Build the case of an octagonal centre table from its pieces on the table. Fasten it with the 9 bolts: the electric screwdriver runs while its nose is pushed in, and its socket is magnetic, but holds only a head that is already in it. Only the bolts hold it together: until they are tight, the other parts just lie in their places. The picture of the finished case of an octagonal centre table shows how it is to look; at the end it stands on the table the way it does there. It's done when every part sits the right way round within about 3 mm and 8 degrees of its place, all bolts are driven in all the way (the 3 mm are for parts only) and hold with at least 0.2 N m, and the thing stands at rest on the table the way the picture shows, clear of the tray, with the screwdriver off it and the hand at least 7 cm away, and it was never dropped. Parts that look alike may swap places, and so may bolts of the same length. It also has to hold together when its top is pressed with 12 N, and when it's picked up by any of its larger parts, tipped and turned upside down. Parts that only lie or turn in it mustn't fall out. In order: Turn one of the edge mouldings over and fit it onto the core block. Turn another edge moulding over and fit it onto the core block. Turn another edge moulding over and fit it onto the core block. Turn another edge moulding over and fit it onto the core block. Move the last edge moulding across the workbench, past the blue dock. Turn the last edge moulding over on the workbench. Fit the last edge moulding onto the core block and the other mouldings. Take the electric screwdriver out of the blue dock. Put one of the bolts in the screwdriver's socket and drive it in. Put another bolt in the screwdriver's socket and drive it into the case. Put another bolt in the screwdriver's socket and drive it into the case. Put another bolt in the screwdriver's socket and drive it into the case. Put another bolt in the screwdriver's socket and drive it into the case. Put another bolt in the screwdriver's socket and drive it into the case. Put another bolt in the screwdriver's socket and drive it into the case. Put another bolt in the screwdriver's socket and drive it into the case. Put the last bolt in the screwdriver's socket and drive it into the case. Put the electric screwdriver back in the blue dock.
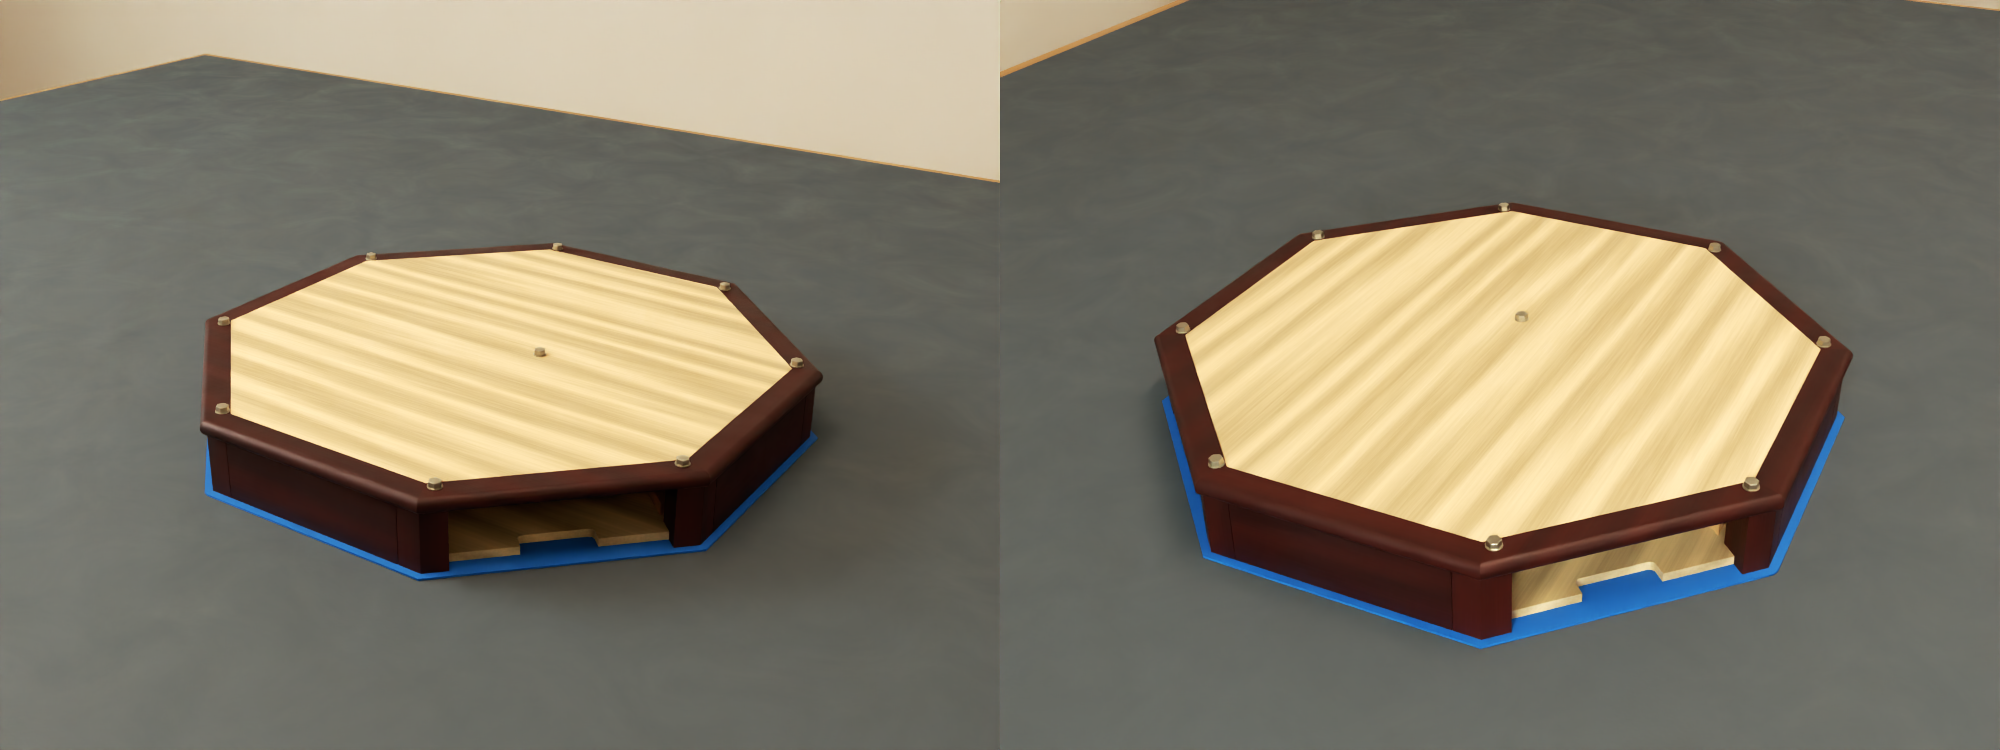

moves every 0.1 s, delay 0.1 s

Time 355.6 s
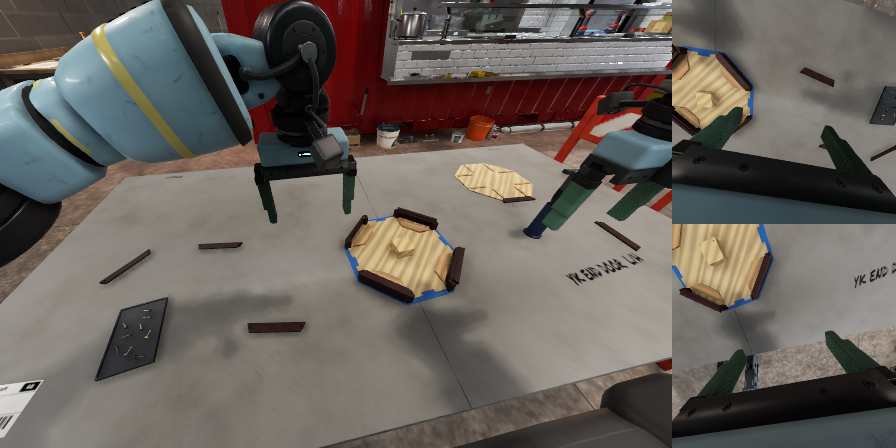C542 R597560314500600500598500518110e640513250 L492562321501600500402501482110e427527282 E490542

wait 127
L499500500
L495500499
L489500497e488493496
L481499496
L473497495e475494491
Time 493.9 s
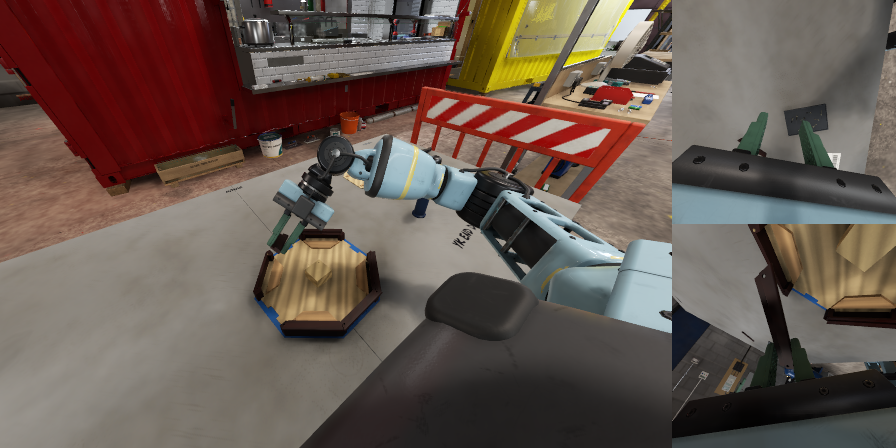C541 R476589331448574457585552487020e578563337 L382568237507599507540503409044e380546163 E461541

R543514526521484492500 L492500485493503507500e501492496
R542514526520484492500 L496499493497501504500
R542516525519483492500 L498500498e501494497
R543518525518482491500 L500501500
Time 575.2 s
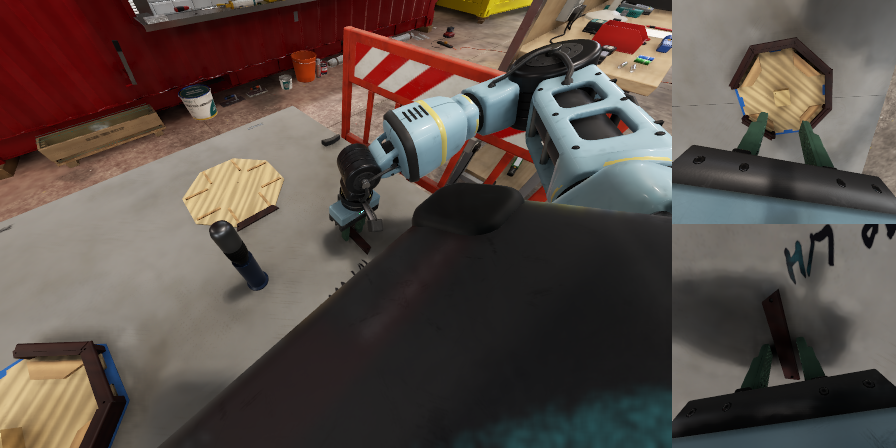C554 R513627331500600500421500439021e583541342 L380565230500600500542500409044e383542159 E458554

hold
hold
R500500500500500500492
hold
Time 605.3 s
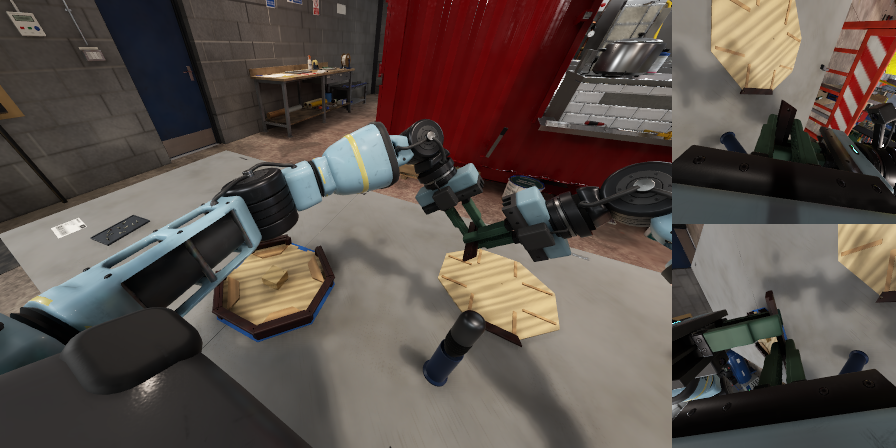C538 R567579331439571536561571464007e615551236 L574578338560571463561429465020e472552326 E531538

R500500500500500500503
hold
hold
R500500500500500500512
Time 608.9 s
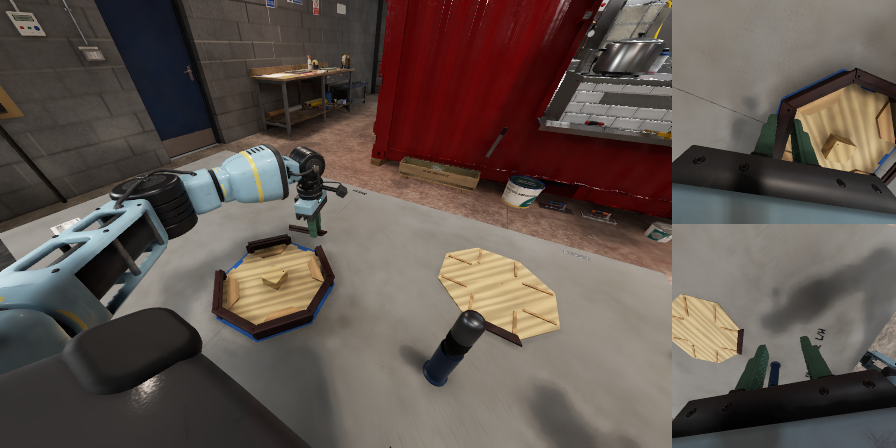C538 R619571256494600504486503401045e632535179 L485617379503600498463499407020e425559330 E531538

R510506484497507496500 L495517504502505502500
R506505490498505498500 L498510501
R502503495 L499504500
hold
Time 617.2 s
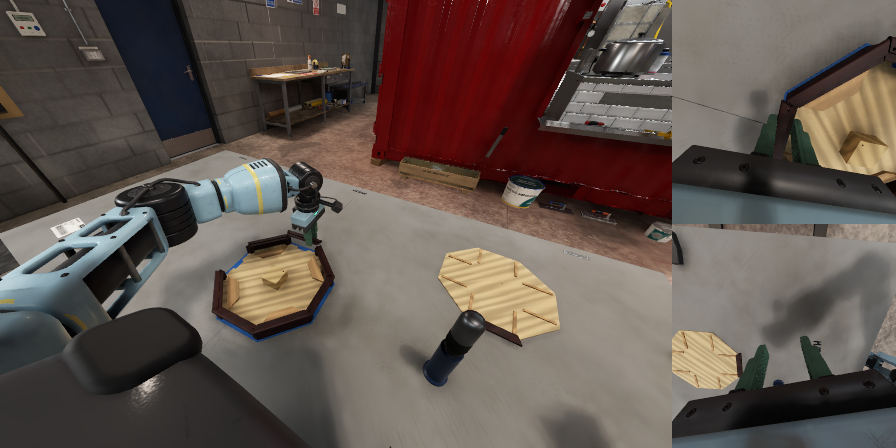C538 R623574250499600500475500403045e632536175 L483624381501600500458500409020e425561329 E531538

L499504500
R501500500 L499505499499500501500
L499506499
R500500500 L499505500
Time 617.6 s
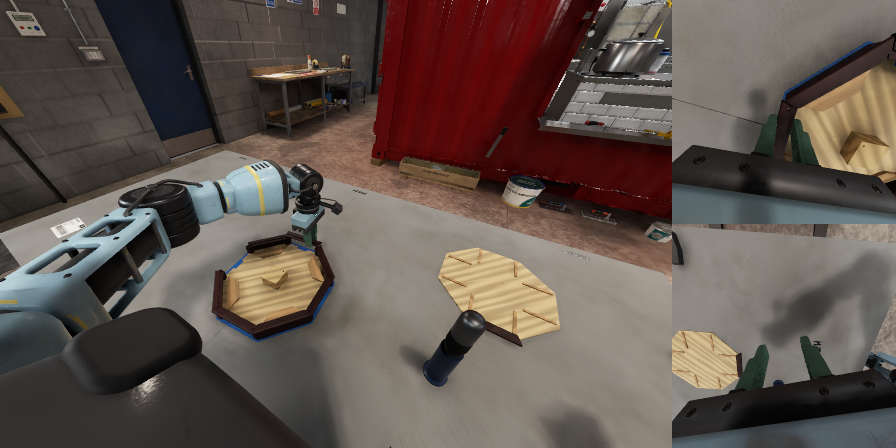C538 R623574250499600500475500403045e632536175 L482626380499600499458498409020e426561329 E531538

L500504500
L500504499
hold
L499501499
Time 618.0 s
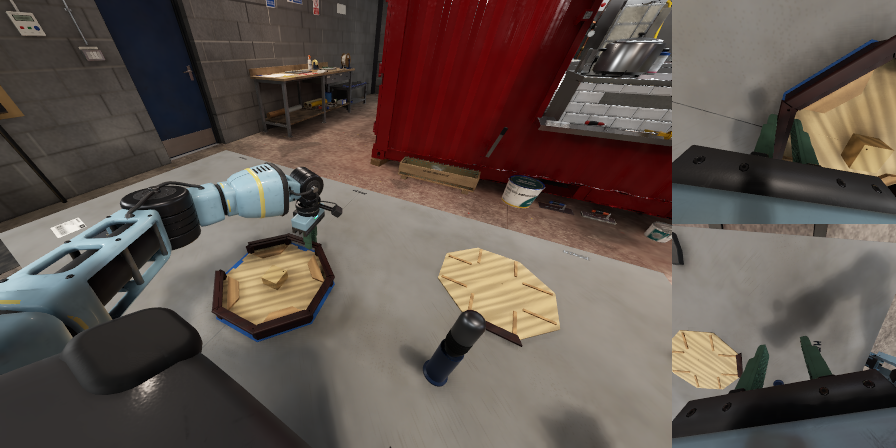C538 R623574250499600500475500403045e632536175 L482627380499600499458498409020e426562329 E531538

L500501499
hold
L500501500
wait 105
L500501500500500500504
hold
R500500501 L500501500500500500515
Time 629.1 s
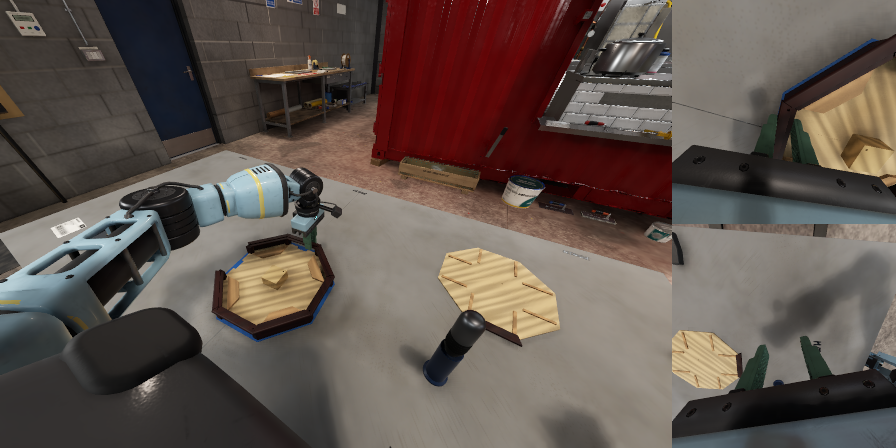C538 R623574250499600500475500403045e632536175 L482628380499600499458499409020e426562329 E531538

R501500502
L500500500500500500487
hold
hold
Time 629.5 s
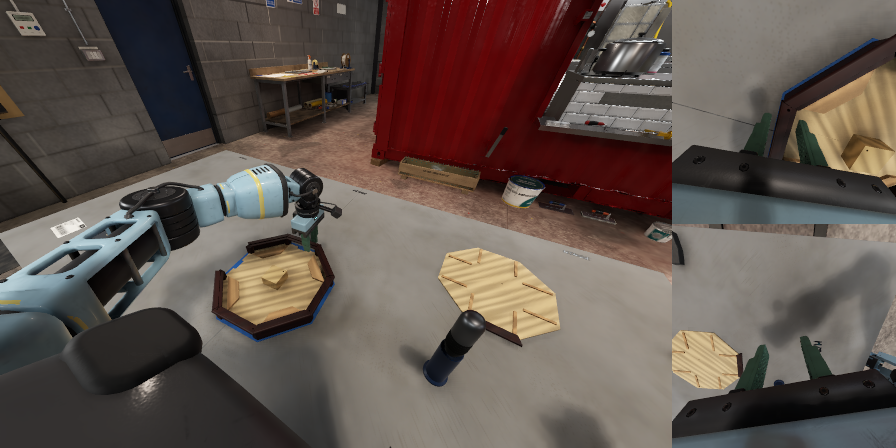C538 R623574250499600500475500403045e632536176 L482628380499600499458499409024e426562329 E531538

hold
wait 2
L500500500500500500506
L500499500
R500501501 L500498500500500500508
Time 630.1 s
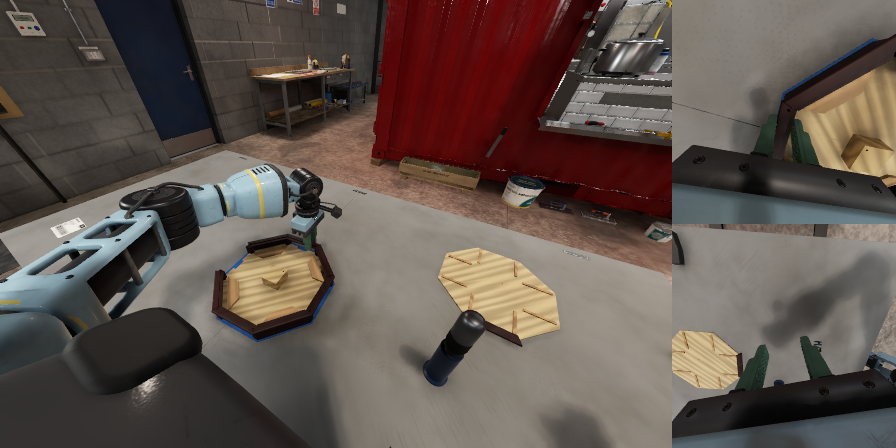C538 R623574250499600500475500403045e632536176 L482628380499600499458499409027e426562329 E531538

L500494501e500494501
R500500500 L500490501
L499483501
L499477500
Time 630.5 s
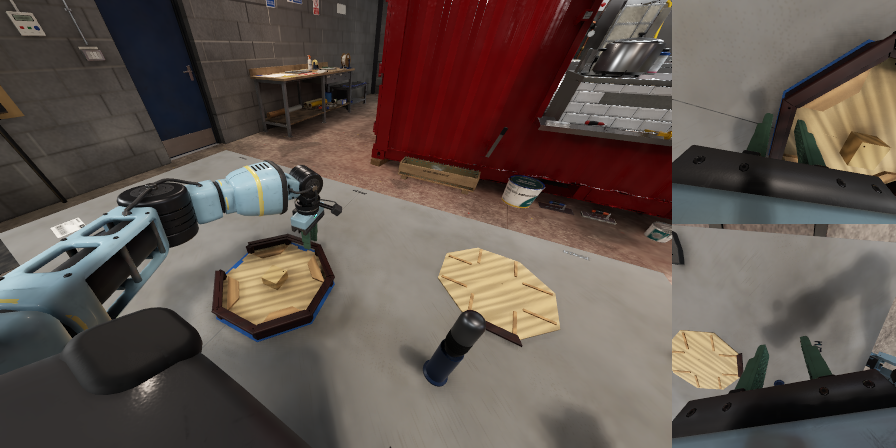C538 R623574250499600500475500403045e632536176 L482624380499600499458499409031e425559329 E531538

L499475500
L499476500500500500505
L500481499
L501486499
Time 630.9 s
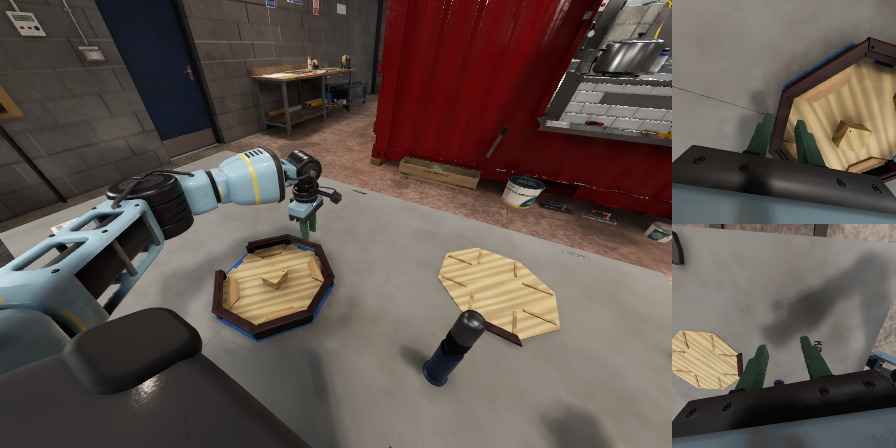C538 R623574250499600500475500403045e632536176 L481614380499600499458499409036e424555330 E531538

L500493500499500500497
L500498500
hold
hold
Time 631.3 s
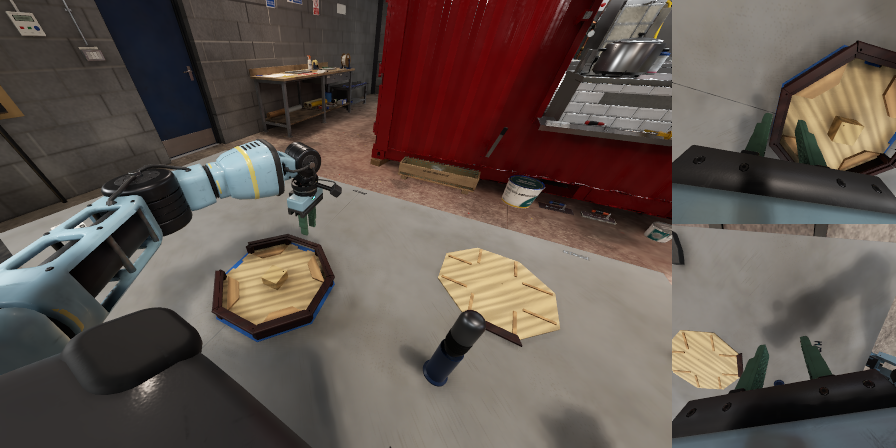C538 R623574250499600500475500403045e632536176 L482611380499600498458498409033e424555330 E531538

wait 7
B502497500
B505492500
B510485500
R502501500500500500500 B514479499
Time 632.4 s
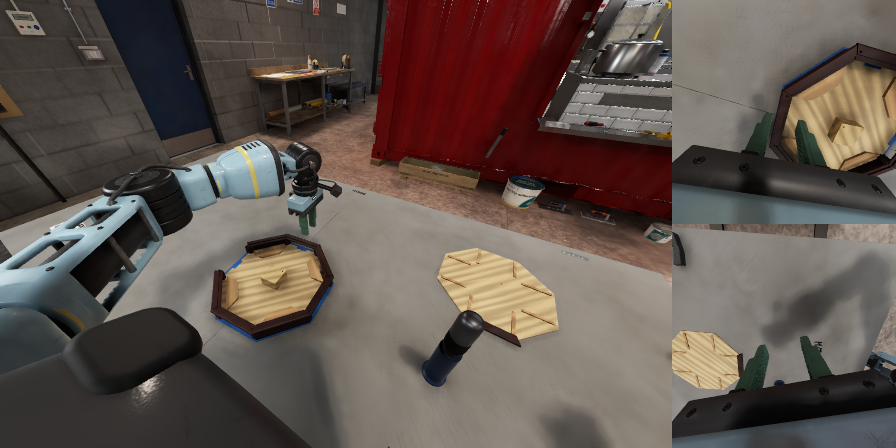C538 R624574250500600500475500403045e634536176 L482611380500600498458498409033e426555330 E531538

B517473499
B519470499
B521468500
B521467500
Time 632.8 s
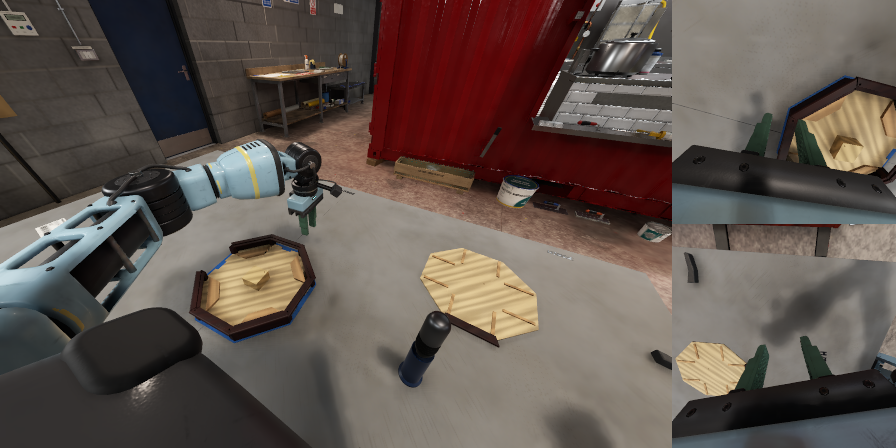C538 R623574250500600500475500403045e634536176 L482611380499600498458498409033e426555330 E531538

B521467499
B519469499
B517473500
B514478500
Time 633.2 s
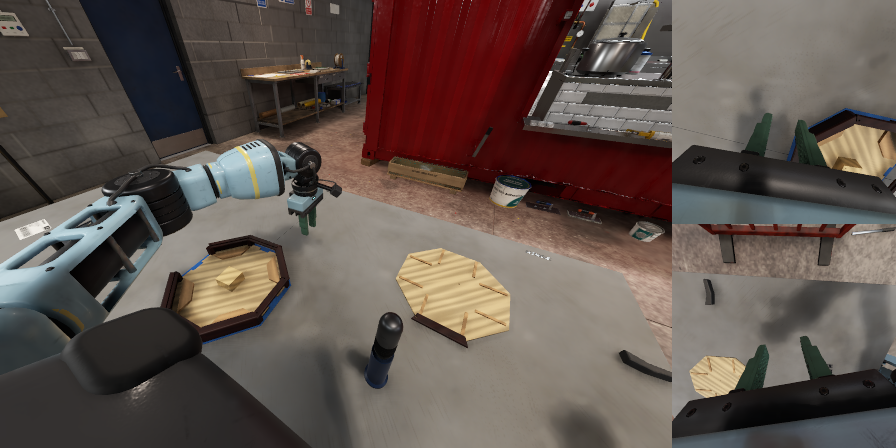C538 R623574250500600500475500403045e633536176 L482611380499600498458498409033e425555330 E531538

B511484499
B507490499
hold
hold
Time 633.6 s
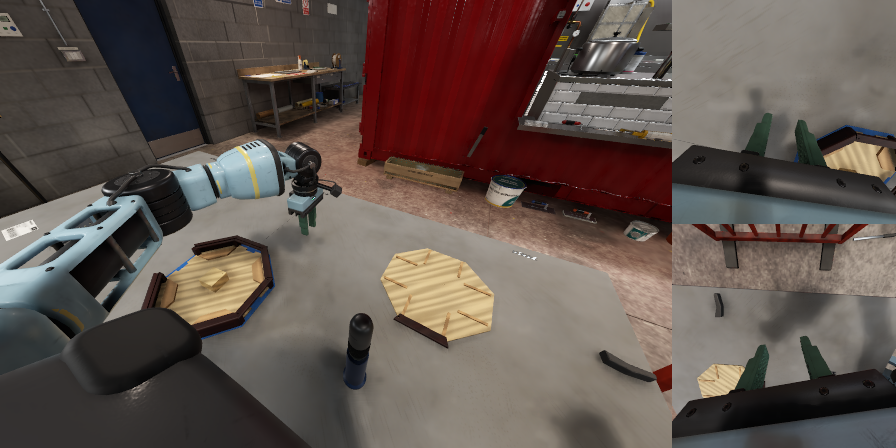C538 R623574250499600500475500403045e631536176 L481611380499600498458498409033e423555330 E531538

hold
hold
hold
hold
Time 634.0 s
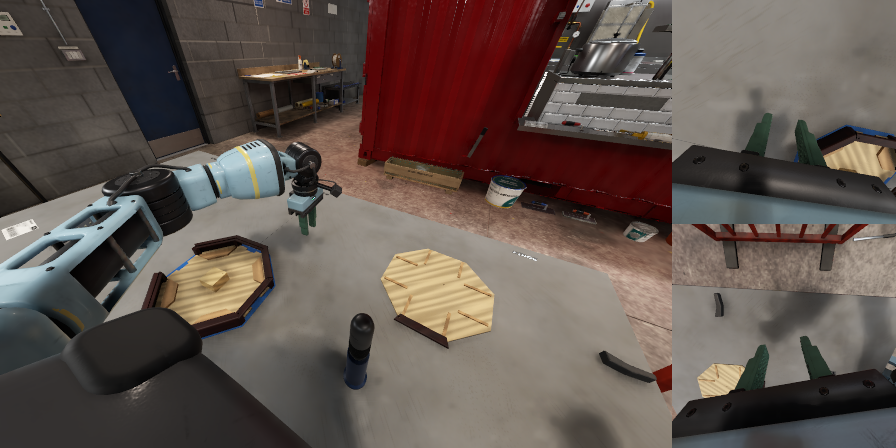C538 R623574250500600500475500403045e632536176 L482611380499600498458498409033e424555330 E531538

hold
hold
hold
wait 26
R500500501500500500504 L501500500500500500505
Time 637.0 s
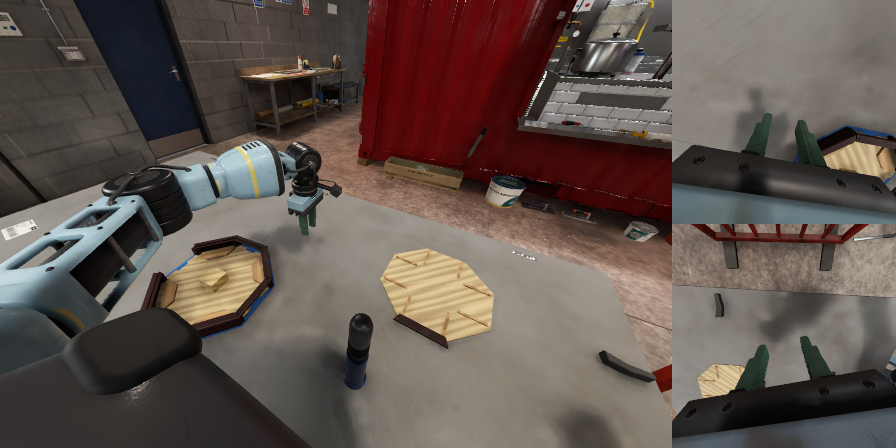C538 R623574250500600500475500403045e632536176 L482611380499600498458498409033e424555330 E531538

R499500504 L504499499
R497500509500501500500 L510497498500501500510
R495501517500502500500 L518495496
R494502525500503500505 L526495494500501500511
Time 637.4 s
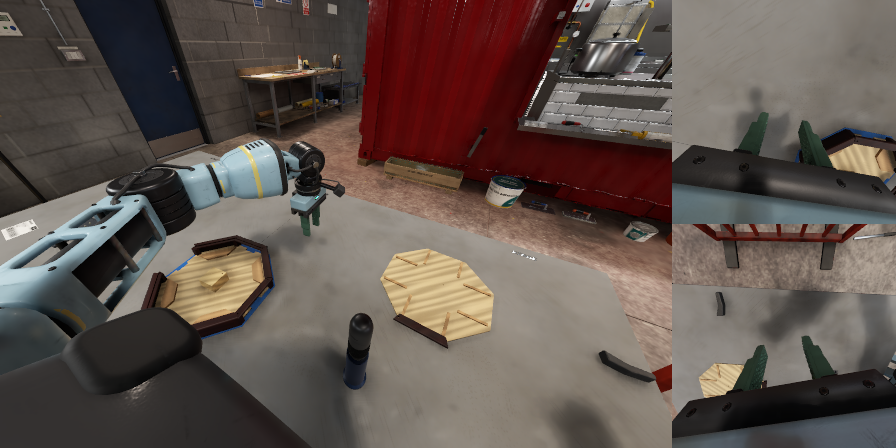C538 R622574255500600500474500403049e632536180 L486610379499600498457498410043e427554330 E531538

R493503533500503500500 L536495492500502500500
R491504539500504500506 L543496490501503500512
R488507542500504500500 L547499489501503500500
R487510543501504500505 L549503488500503500509
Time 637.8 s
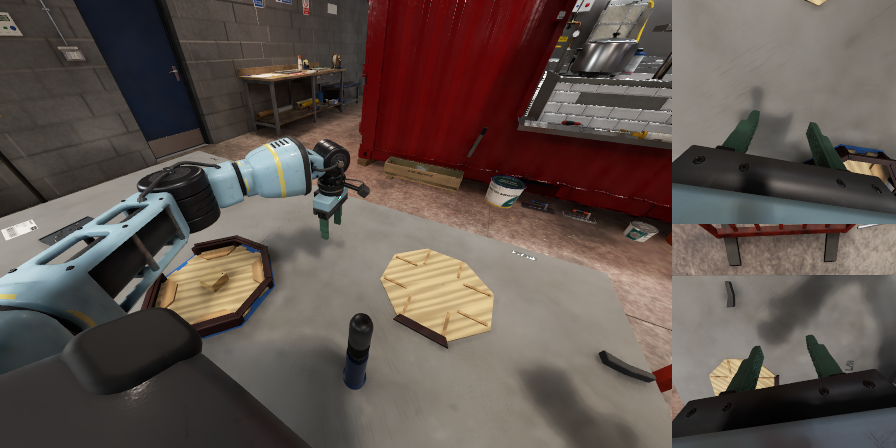C538 R618576271500600499468499405060e631534196 L504608375499600499453499412066e441554332 E531538

R488512544501505500500e491497541 L550507488500503500500
R490514545500505500506 L549511488501503499504
R490517544500504500500 L545516489501503499500
R490521542500504500504 L539523490500503500500
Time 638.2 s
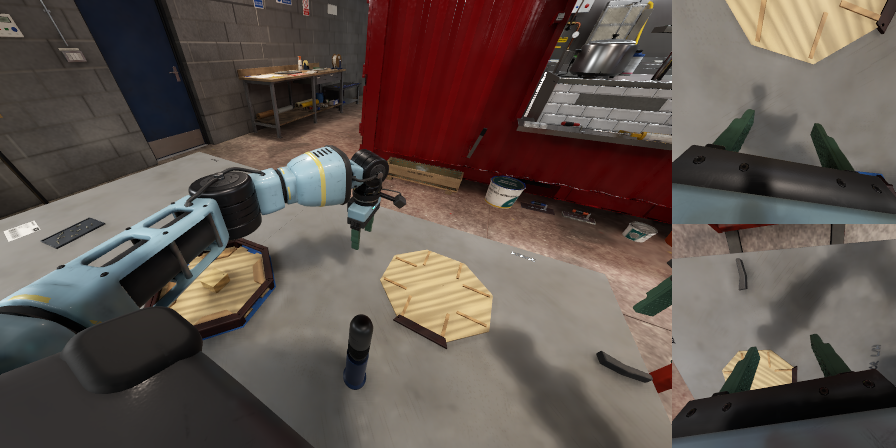C538 R613584291499600499462499408071e626536216 L526615370499600499449499414079e460557329 E531538

R490523541501505499500 L533524493
R491528538501505499504 L525526495501502500500
R492532535501504500500 L517524497
R493534533501504500500 L509521498e511512495
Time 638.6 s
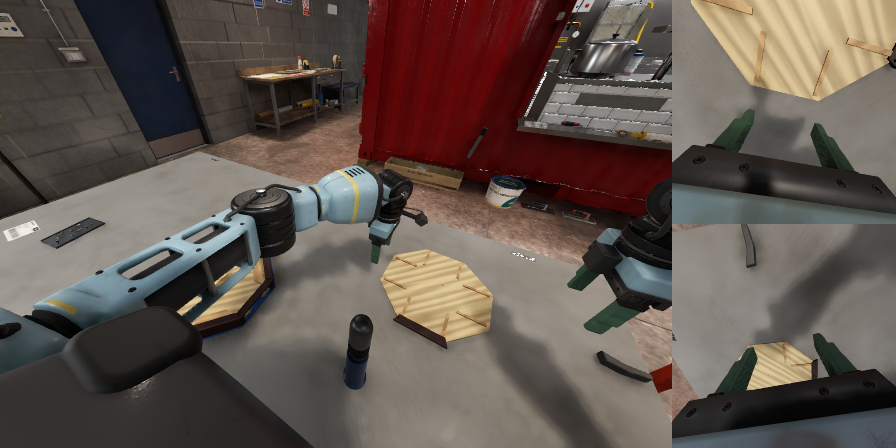C538 R609596308499600499455499411079e618541232 L537626367499600499447499415079e474562324 E531538

R494537530500505499500e480517528 L504516500
R494539525500505499500 L501511500
R496537521501504500500 L500503501
R498539516501503500500 L499502500
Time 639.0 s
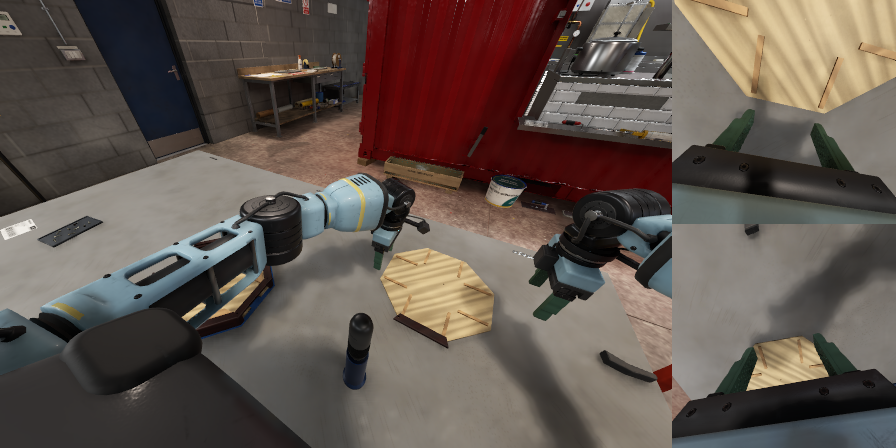C538 R606610319500600499449499414079e609548243 L538629367499600500447500415079e476563323 E531538

R499537512501503500500
R499534508 L500501500
R500527505500501500500
R500520502500501499500
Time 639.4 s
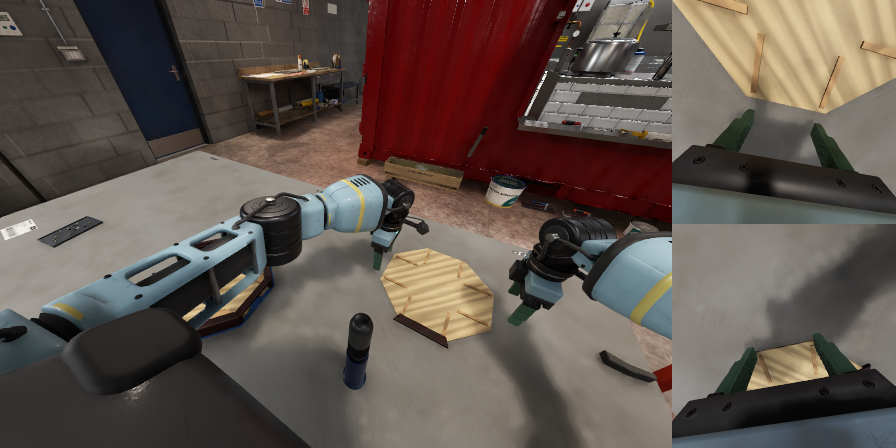C538 R606625323499600499447499415079e603556248 L538629367499600500447500415079e475563323 E531538

R500513500
R499508500
R499504500
hold
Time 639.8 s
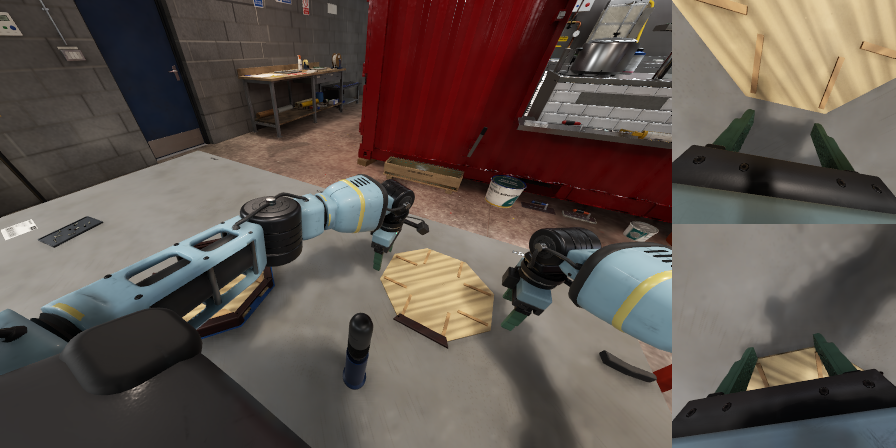C538 R605629323500600499446500416079e602558248 L538629367499600500447500415079e475563323 E531538

hold
R501500500
hold
hold
hold
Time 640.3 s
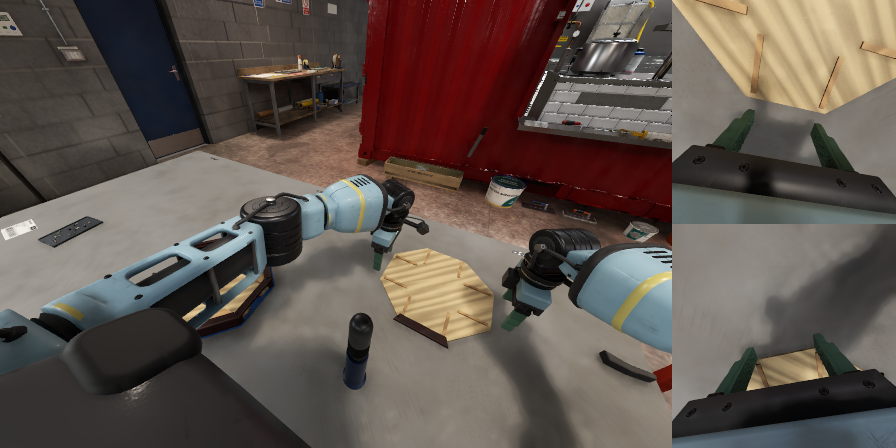C538 R606629323500600499446500416079e602558248 L538629367499600500447500415079e475563323 E531538

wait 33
R499502501 L500502500
R499504501 L501504500
R498505501 L501505499
R498505502 L501505499
R498505502 L501505499
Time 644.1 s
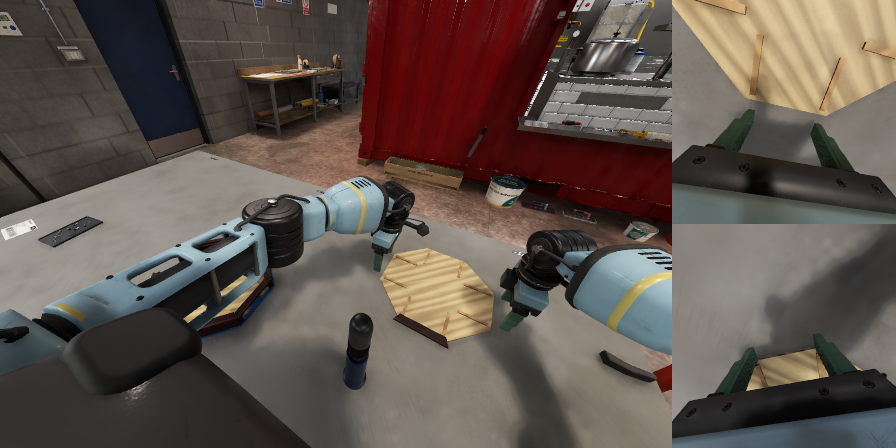C538 R605631324500600499446500416079e601560249 L538631367499600500447500415079e476564322 E531538

R498505501 L501505499
R498505501 L502505500
R498505502 L502505500
R498505502 L502504499
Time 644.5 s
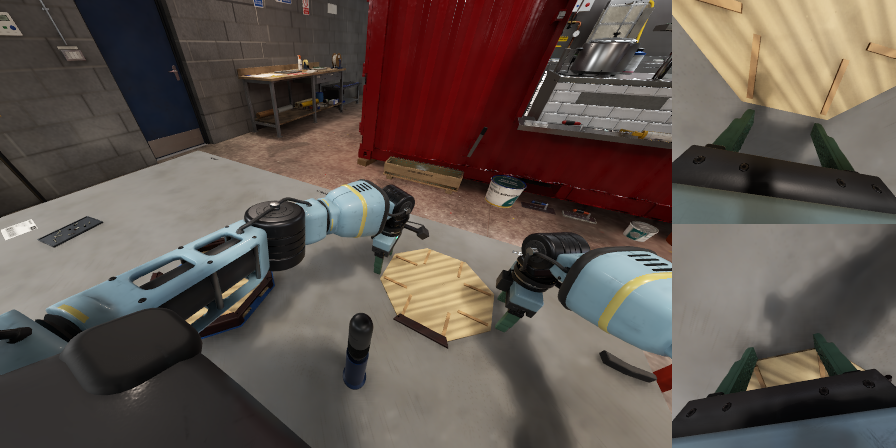C538 R604633324500600499446500416079e599561250 L539633366499600500447500415079e478565321 E531538

R499503502 L501503499
R500502501 L501502498
hold
R500500500 L500500500
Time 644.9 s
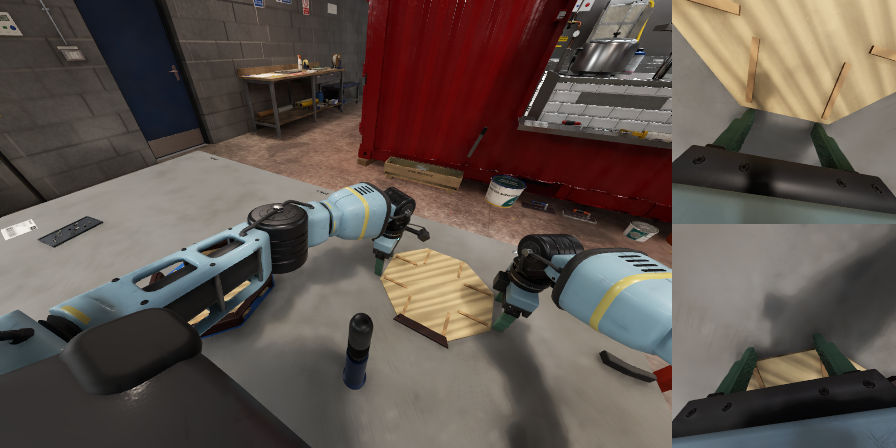C538 R604635325500600499446500416079e598562250 L539634366499600500447500415079e478566321 E531538

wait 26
L500501500
R499501500
R500502500 L500502500
hold
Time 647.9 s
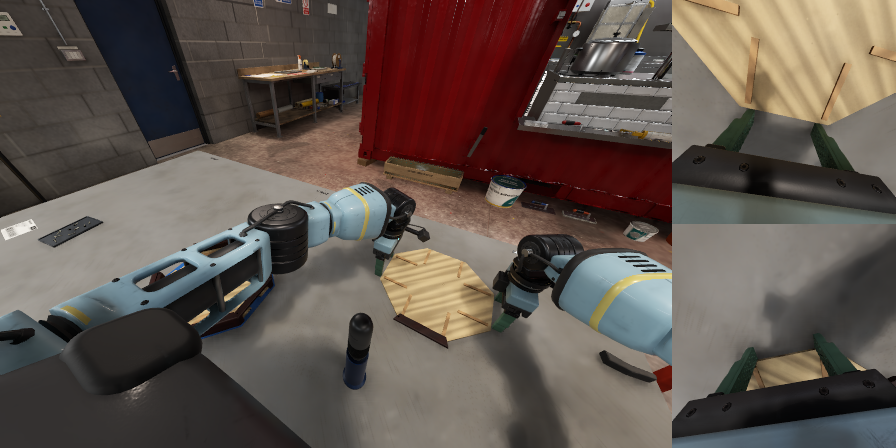C538 R604635325500600499446500416079e598562250 L539634366499600500447500415079e478566321 E531538

R500500500 L500500500
hold
hold
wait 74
R498499501 L501500498
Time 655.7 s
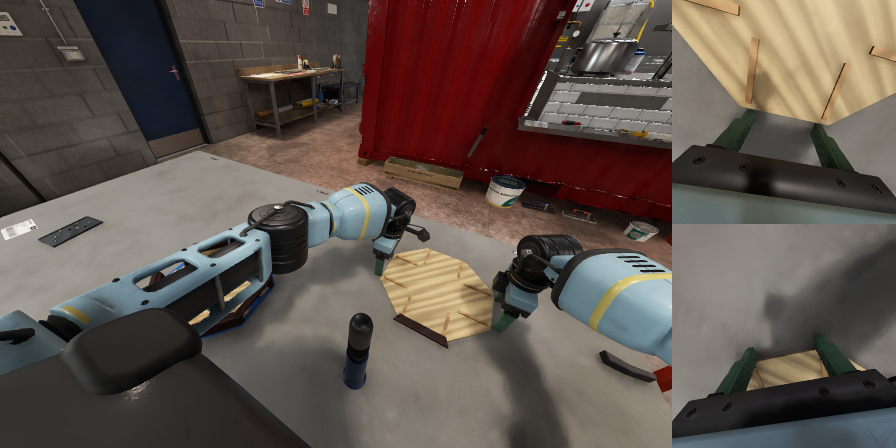C538 R604635325500600499446500416079e598562250 L539634366499600500447500415079e478566321 E531538

R496499502 L503500497
R495500503 L505500497
R493500504 L507500495
R491500505 L509500494
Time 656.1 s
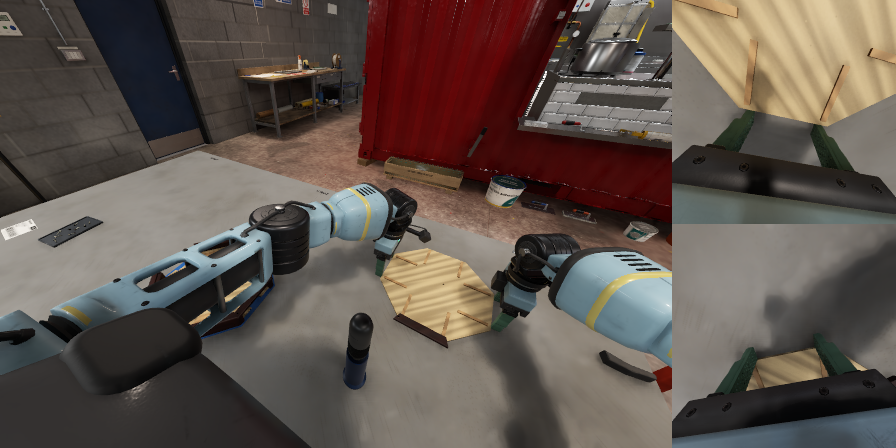C538 R603635325501600499446500416080e597562251 L540634366498600501447500415079e479566321 E531538

R490501506501500502500 L510500493
R489501507 L511500493
R488501507 L512500493
hold
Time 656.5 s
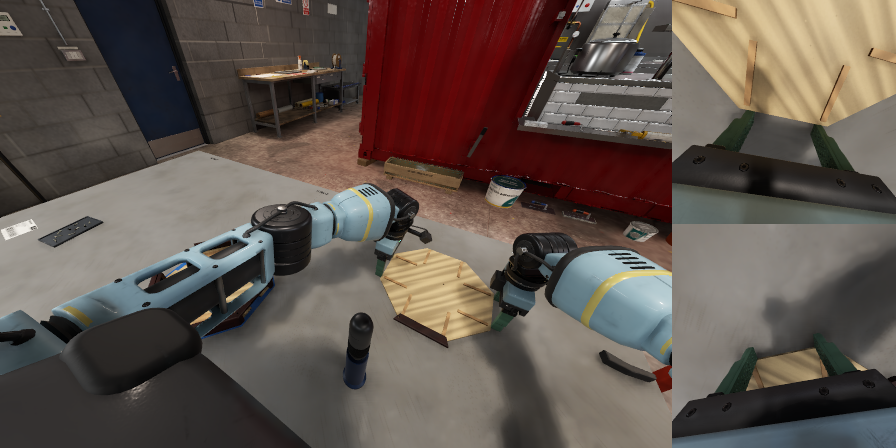C538 R603635326502600498446499416080e596562252 L540634366497600501447500415079e480566320 E531538

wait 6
L512500492
R488499507 L512498492
R488497507 L512496492
R488492506 L512491492
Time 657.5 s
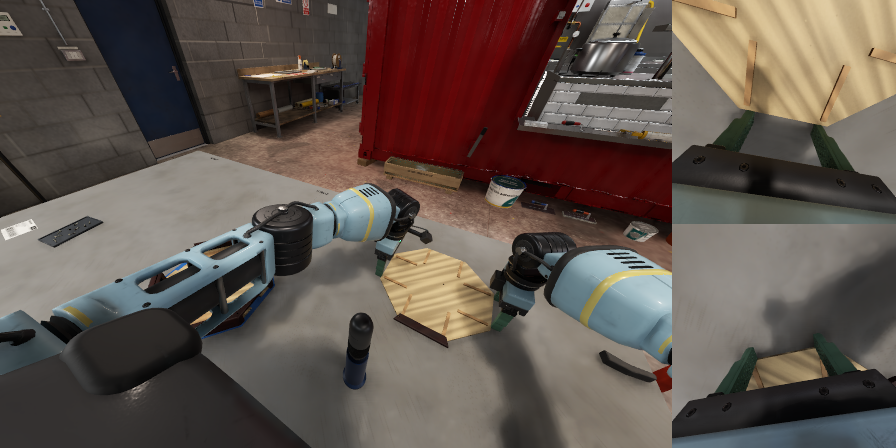C538 R603634325503600498447499415080e596562252 L540634366496600502447500415079e480566320 E531538

R487486506 L512485492
R487479506 L511479492
R486474506 L511474492
R486468505 L511469492
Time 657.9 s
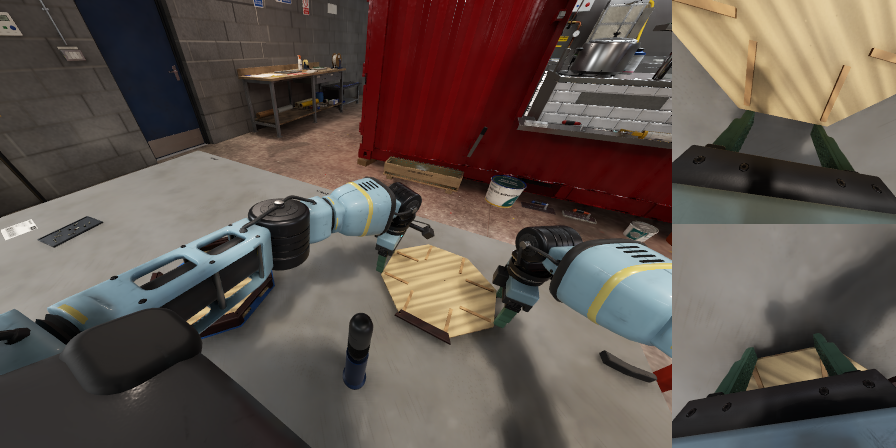C538 R603628326503600498446499416080e598557251 L540628366496600502447500415079e478562322 E531538

R487464505 L511464492
R488461506 L511461492
R488460507 L512459492
R488459507 L511458492
